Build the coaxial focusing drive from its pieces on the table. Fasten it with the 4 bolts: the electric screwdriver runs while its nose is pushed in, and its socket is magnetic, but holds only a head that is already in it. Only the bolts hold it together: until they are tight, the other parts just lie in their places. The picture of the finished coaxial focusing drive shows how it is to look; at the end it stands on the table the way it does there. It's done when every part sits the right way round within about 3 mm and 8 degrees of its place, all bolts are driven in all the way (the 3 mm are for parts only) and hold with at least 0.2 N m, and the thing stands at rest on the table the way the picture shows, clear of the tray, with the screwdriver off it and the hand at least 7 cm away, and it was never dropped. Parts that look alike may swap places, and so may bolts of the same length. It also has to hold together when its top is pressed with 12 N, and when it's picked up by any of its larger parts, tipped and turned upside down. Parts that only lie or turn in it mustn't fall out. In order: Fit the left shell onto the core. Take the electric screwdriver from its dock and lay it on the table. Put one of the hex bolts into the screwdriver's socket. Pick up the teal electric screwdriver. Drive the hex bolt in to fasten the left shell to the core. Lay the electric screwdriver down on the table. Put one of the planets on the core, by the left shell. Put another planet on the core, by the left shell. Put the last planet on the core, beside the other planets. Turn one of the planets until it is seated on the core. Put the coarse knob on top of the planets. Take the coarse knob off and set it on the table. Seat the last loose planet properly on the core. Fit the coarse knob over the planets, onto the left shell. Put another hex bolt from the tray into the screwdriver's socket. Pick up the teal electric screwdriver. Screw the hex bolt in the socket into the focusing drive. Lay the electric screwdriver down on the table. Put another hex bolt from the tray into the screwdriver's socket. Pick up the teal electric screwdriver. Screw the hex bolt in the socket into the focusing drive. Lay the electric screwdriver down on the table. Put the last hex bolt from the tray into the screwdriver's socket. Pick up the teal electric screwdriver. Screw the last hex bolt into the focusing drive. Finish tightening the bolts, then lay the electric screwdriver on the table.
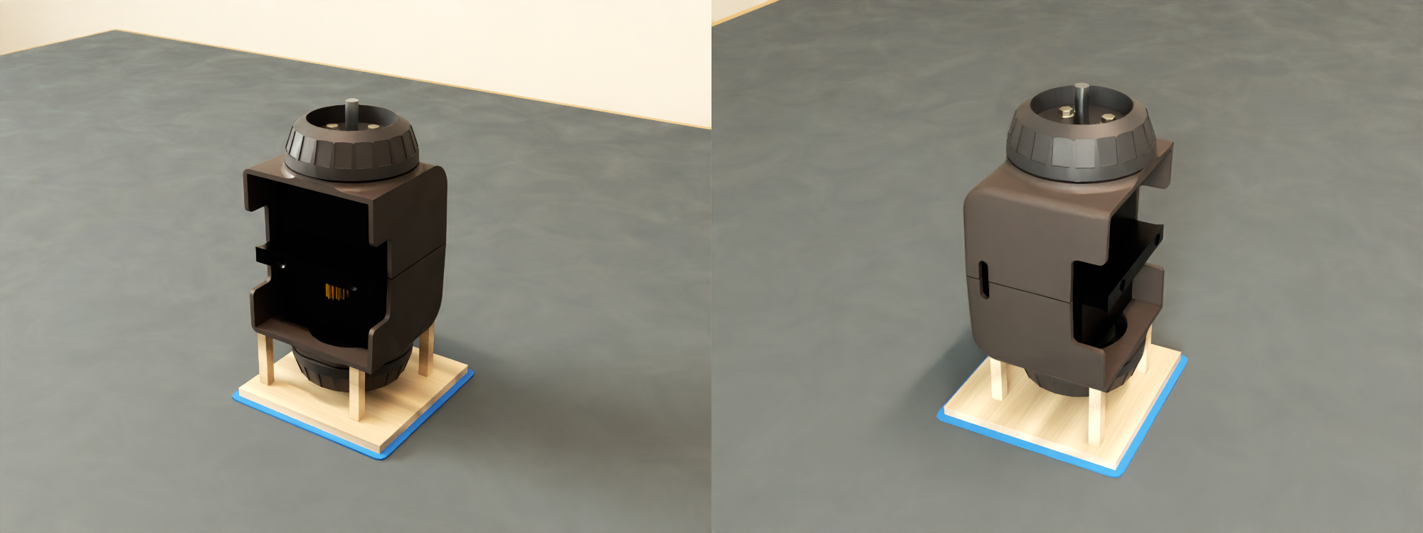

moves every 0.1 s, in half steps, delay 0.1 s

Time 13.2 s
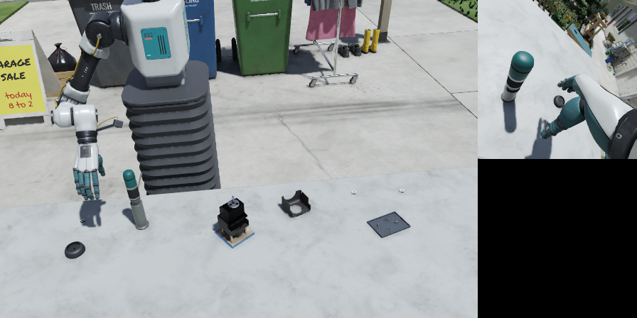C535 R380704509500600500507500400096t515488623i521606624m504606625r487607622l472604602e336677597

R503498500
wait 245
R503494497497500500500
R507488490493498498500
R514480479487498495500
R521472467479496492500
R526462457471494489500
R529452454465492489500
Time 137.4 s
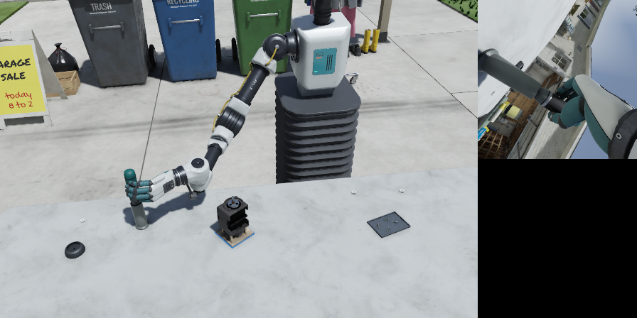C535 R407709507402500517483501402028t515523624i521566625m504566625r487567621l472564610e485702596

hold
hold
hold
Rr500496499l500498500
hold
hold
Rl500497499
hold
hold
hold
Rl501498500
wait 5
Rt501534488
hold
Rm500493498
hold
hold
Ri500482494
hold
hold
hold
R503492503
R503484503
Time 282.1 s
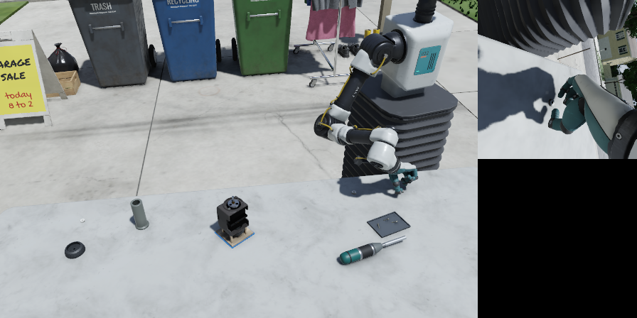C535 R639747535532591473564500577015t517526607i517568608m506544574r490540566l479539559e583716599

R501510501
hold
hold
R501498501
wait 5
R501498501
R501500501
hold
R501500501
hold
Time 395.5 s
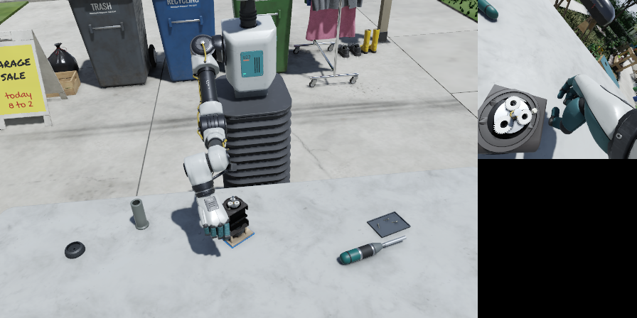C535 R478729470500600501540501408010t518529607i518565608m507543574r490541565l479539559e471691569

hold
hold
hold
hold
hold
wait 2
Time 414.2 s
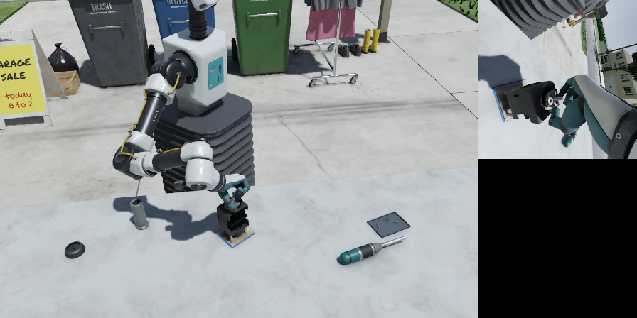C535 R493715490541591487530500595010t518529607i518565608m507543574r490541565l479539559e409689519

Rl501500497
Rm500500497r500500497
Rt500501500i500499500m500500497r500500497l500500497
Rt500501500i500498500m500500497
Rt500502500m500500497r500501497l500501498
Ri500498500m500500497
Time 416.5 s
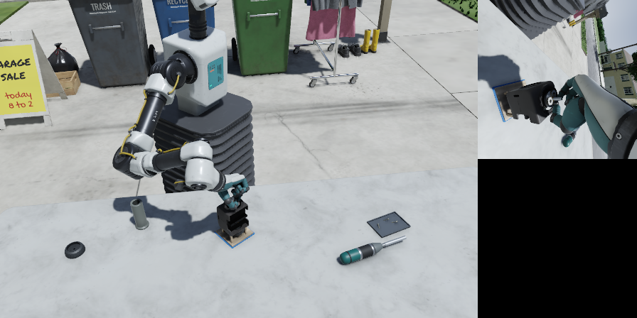C535 R493715490541591487530500595003t517534606i518560607m507544565r490542558l478541553e409689519

R506496503499508501500
R506496503499516501500
R503498503500524500500
R500498503499530499500
R499498501499534499500
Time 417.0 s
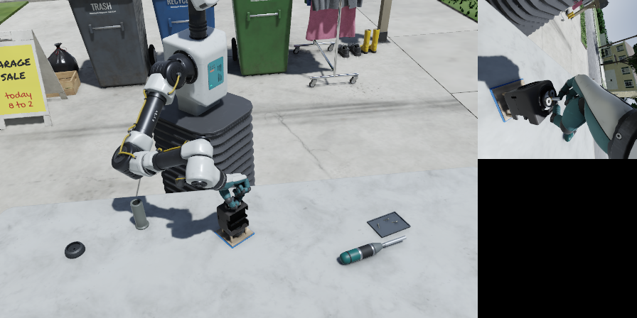C535 R494715490538591483539501592003t517534606i518560607m507544565r490542558l478541553e407688519

R500498503499534499500
R500496503500532500500
R500496503500526500500
R501498501500518500500t501504499
R503498503499512499500
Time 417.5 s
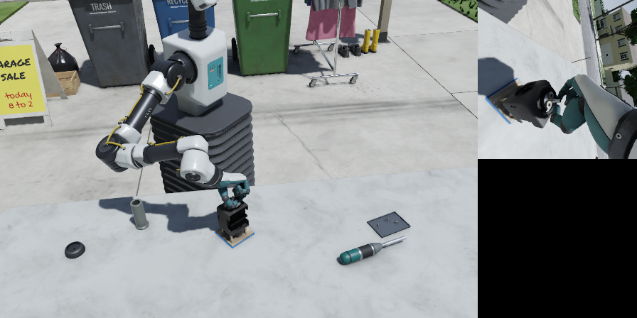C535 R493715490532591473561501579003t517534606i518560607m507544565r490542558l478541553e397680520

hold
hold
hold
hold
hold
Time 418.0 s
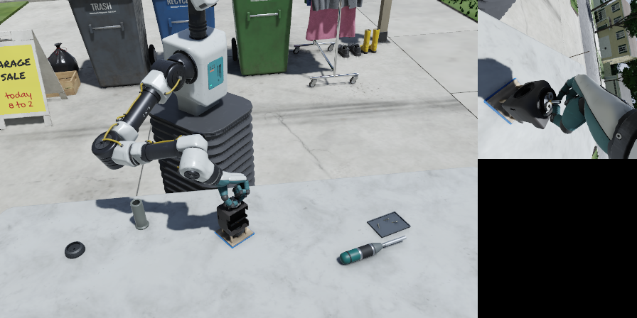C535 R494715490532590471565501576003t517535606i518560607m507544565r490542558l478541553e395678520

hold
hold
hold
Rt500502499i500499500
Rt500499500i500499500
Rt500497501i500502500
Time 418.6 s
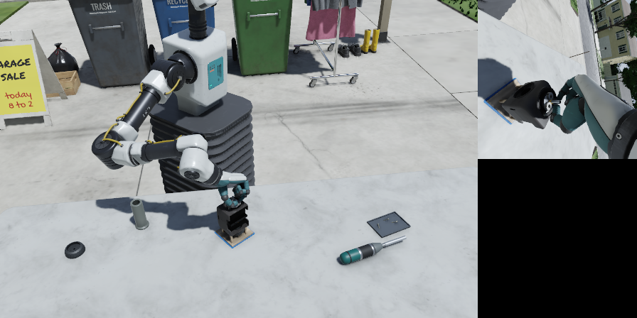C535 R493715490532590471565501576003t517535606i518560608m507544565r490542558l478541553e395678520

Rt500496501i499504500
hold
Rt500498499m500499504r500500502l500498502
Rt500498499i500501500m500500506l500499504
Rm500500506r500497504
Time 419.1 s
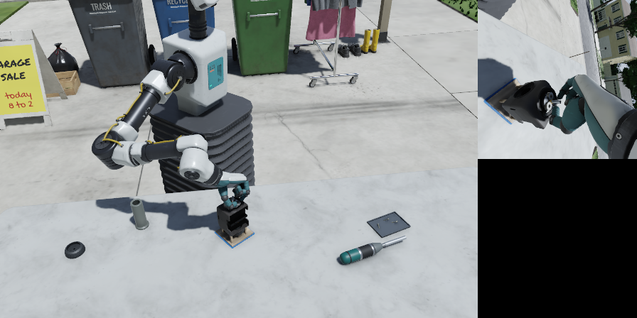C535 R494715490532590471565501576008t517531606i518564608m507544568r490542559l478540554e395678520

R501496501500494500500m500500505r500498504l500500503
R501496501501482501500
R501496501501470501500r500500502l500500502
R501498501501466501500r500500502
R500498503500464500500l501500501
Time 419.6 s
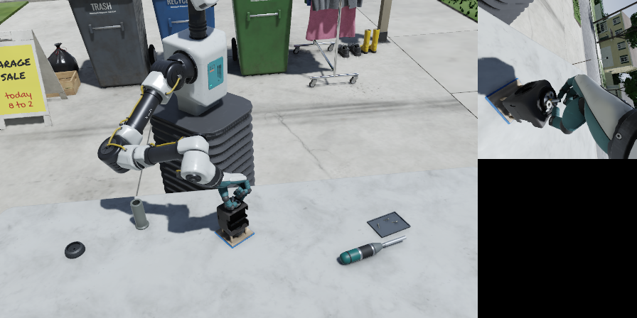C535 R494715490535591476555501584010t517529606i518564608m507543574r490539564l478540558e399682520

R501498504500464500500r500501502l501499501
R501496504500464500500r500501501
R503496503501466501500
R501496501501472501500
hold
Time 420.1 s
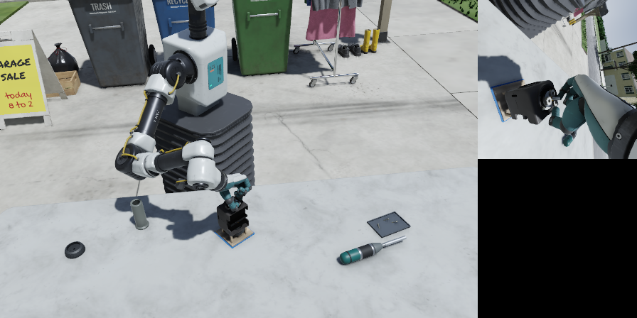C535 R494715490540591488529500596010t517529606i518564608m507543574r490540566l479539560e410690519

hold
hold
hold
hold
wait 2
Rt500501500i500499500
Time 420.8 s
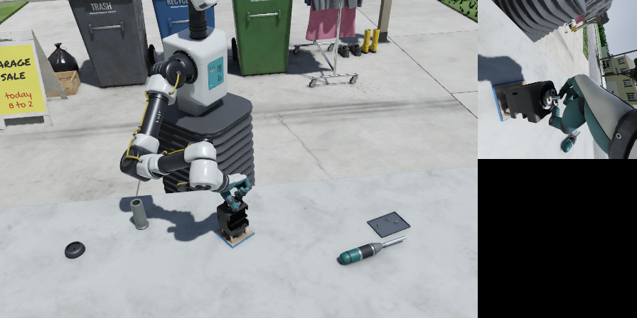C535 R494715490540591490525500597010t517529606i518564608m507543574r490540566l479539560e414691519

Rt500503499i500497499m500500498r500500498l500500498
Rt500504499i500496499m500500497r500500497
Rm500500497r500500497l501500497
Rm500500497r500500497
Rt500502500i500498500m500500497r500500497l501500497
Rm500500497r500500497
Rt500502500i500498500m500500497l500501498
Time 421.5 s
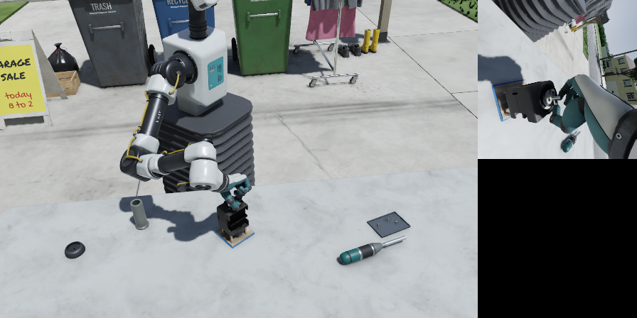C535 R494715490540591490525500597003t517534605i518560607m507544569r490540562l479539556e414691519

Ri500498499r500501498
Rt500503499i500497499m500501498l500501499
Rl500501499
Rr499501499
Rt501503499
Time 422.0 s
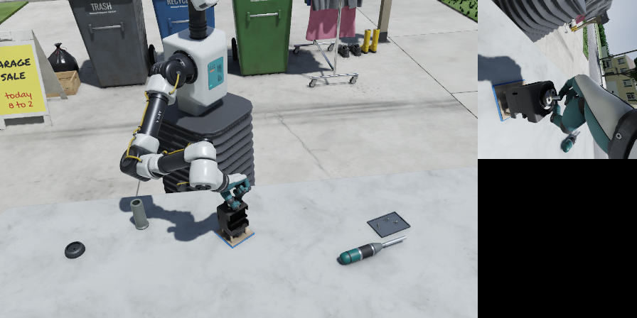C535 R494715490540591490525500597003t517534606i518560607m507544566r491541559l479540554e414691519

hold
Rr500501499
hold
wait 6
R500498503499504501500
R497496503497514500500
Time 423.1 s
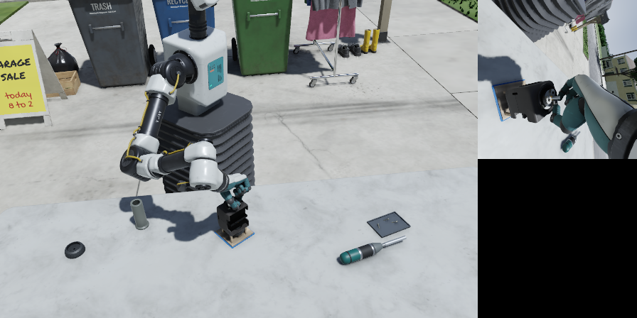C535 R494715490540591490525500597003t517534606i518560607m507545565r490542558l479541553e414691519

R496496501497520500500
R494496503499516499500
hold
R498496504
R500498506
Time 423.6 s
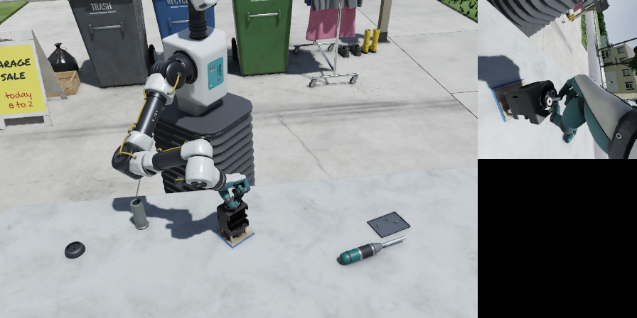C535 R493715490539591484535501594003t518535606i518560607m507545565r490542558l479541553e408689519

R498498504
hold
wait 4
Rt500503498
hold
hold
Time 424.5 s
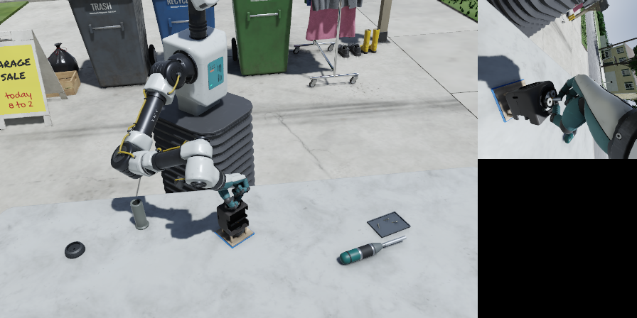C535 R493715490539591485535501594003t518535606i518560607m507545565r490542558l479541553e408688519

hold
hold
Rt500503499
Rt500501500i500499500
R500496503500498500500t500499500i500501500
R503498500t500497500i500503500
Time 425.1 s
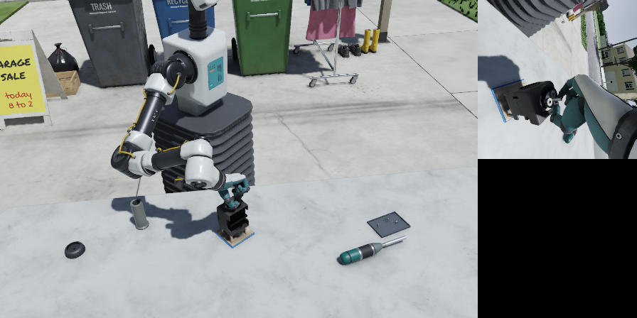C535 R493715490539591485535501594003t518534606i518560607m507545565r490542558l479541553e408688519

R510498496t500496501i499504500
R516500491t500497500
R516498485m500499503r500500502l500500502
R511500482t500499500m500499505r500500504l500500503
R502500479m500500506
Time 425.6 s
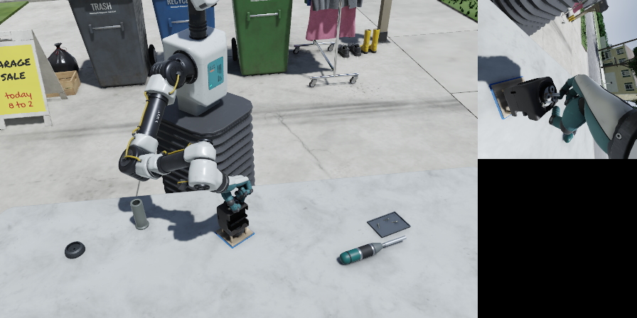C535 R496716488539591485534501594008t517531606i518564608m507544567r490542559l479541554e413691519

R495500486m499500505r500499505l500499504
R492498494m499500504
R493496501r500498504l500499503
R493496504r500499502
R497496506
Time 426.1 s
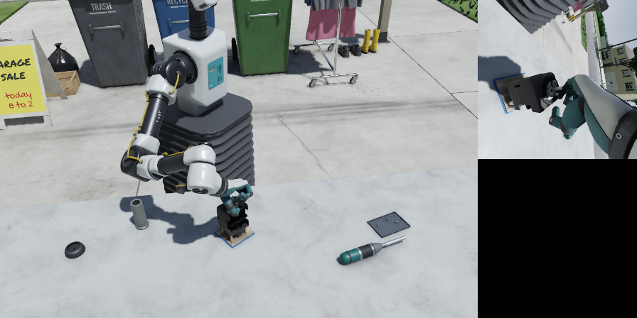C535 R495716485539591485534501594009t517530606i518564608m506543574r490540565l479539559e414691519

hold
hold
R499496501
hold
R500496503
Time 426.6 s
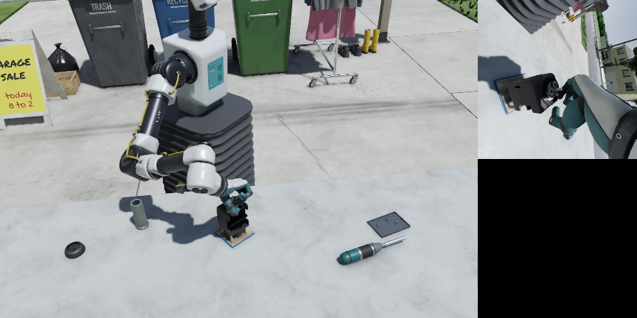C535 R494716485539591485534501594009t517530606i518564608m506543574r490540566l479539560e414691519

R503496503
R507496502
R507496502
hold
hold
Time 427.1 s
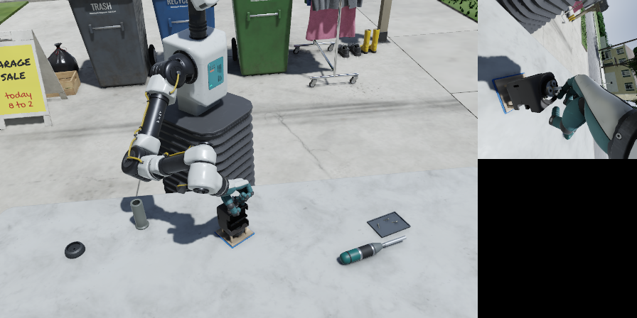C535 R495716485539591485534501594009t517530606i518564608m506543574r490540566l479539560e415692519

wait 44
R500492503
R500478503
R500464503500502500500t500499500i500501500
R503460503501504501500
R507466502503508503500t500499500
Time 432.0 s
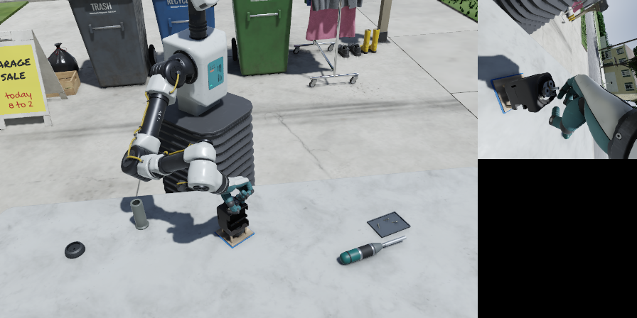C535 R495713485539591485534501594009t517530606i518565608m506543574r490540566l479539560e415691518

R514484501505516506500
R518502499508524509500
R523518498512530510500
R527526497514534512500
R527532497512536513500
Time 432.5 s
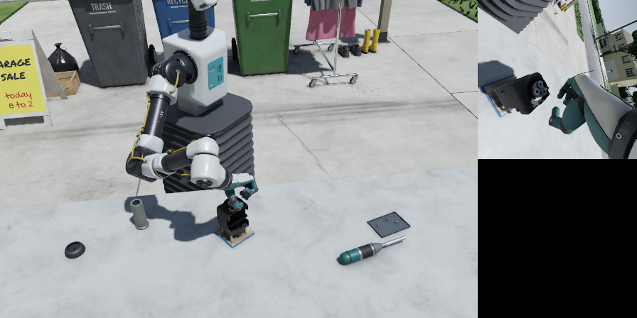C535 R499711485532594485547498588010t517529606i518565608m506544574r490540566l479539560e419692518

R528532498512536513500
R528532498512536513500
R527530497512538513500
R527530497512538513500
R528530496512536513500
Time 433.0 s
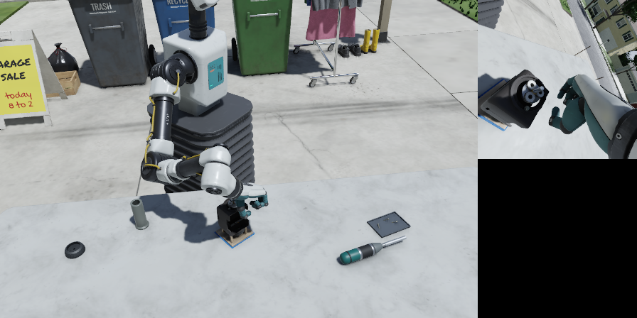C535 R505720483517598489572495569010t517529606i518565608m506544574r490540566l479539560e429700522

R528532496512536513500
R528530496512536513500
R524528497511532512500
R521522497509528510500
R514514498507520507500
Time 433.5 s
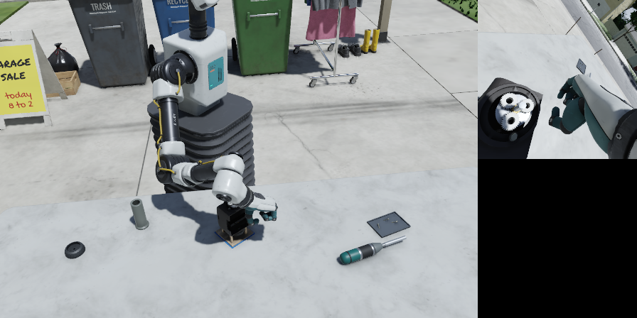C535 R511728482504600497589498545010t517529606i518565608m506544574r490540566l479539560e439705527

R508508500504512504500
hold
R501498504499502501500
hold
hold
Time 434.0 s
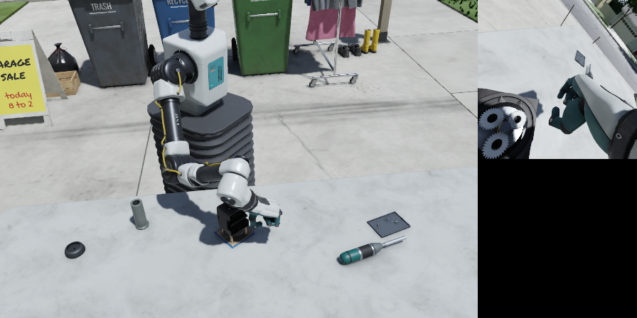C535 R513731482500600500593500536010t517529606i518565608m506544574r490540566l479539560e443706528

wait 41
R500492500
R500484497
R500468492
R502450485
R502434479
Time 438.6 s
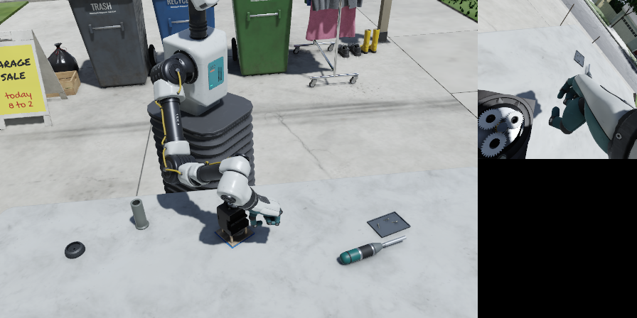C535 R513728481500600500593500536010t517529606i518565608m506544574r490540566l479539560e443705527

R504422475
R503416473
R503418473
R501430477
R502448485
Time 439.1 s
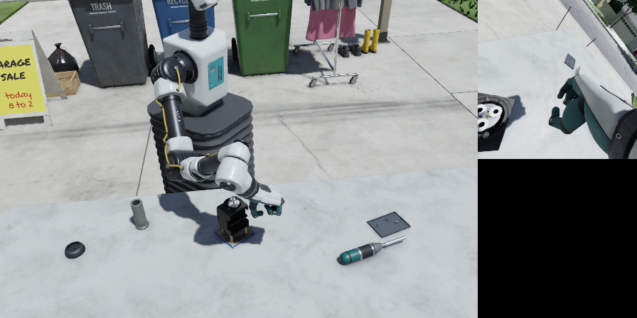C535 R514712474500600500593500536010t517529606i518565608m506544574r490540566l479539560e449696520

R502468493
R501482499
hold
hold
hold
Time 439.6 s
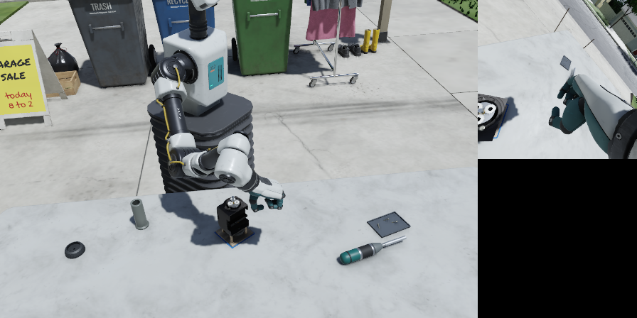C535 R514705472500600500593500536010t517529606i518565608m506544574r490540566l479539560e451692518

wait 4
B496497497
B489493491
B480487485
B472483479
B466479475
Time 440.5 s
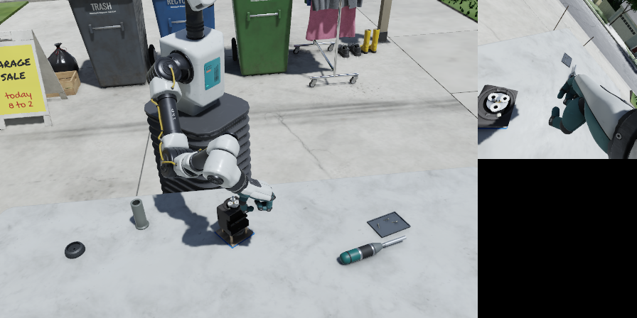C535 R504705471499600500594501533010t517529606i518565608m506544574r490540566l479539560e444692518

B461476471
B458474468
B455472466
B455472465
B455473466
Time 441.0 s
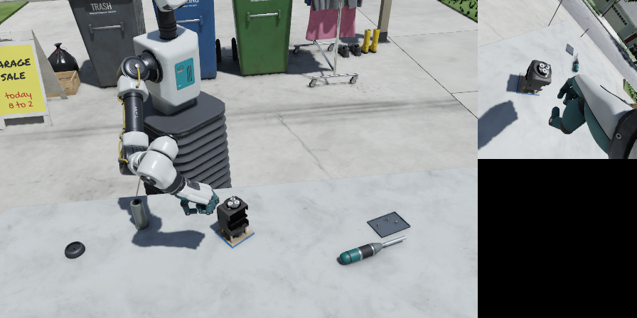C535 R462705470500600500597500522010t517529606i518565608m506544574r490540566l479539560e410692524

B457474468
B461476471
B467479474
B473483479
B480488485
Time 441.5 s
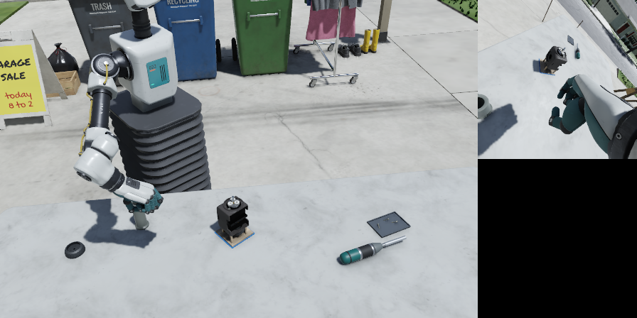C535 R422705475500600500599500512010t517529606i518565608m506544574r490540566l479539560e376692533

B489493491
hold
hold
hold
hold
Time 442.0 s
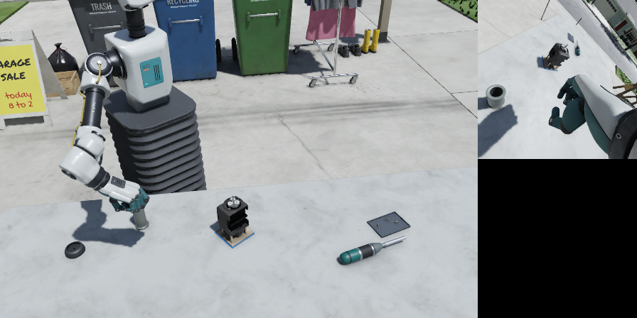C535 R415705476500600500600500510010t517529606i518565608m506544574r490540566l479539560e366692536

hold
hold
hold
hold
hold
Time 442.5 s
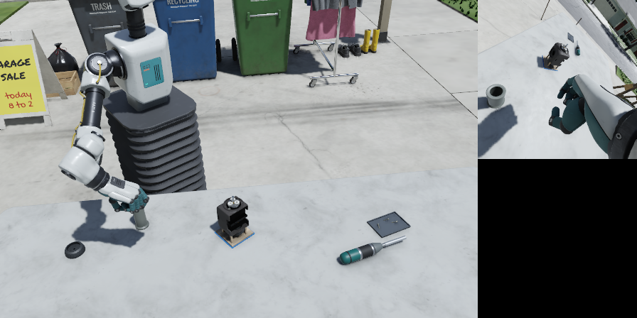C535 R414705476500600500600500510010t517529606i518565608m506544574r490540566l479539560e366692536

hold
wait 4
Rt500499501i500501502m500500501
Rt501493509i499509511m500499510r500499505l500499501
Rt501481517i497524517m499512533r499502526l501497514
Rt501468515i502532513m498542547r498529551l499510539
